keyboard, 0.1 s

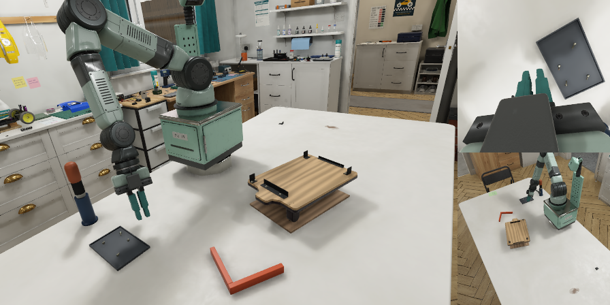R -277 452 633, 20 92 -32, -84 0 -54, 12. Camera 517, -3 41 91, 100 8 0

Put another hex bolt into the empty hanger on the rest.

> a13 f4 s3 e4
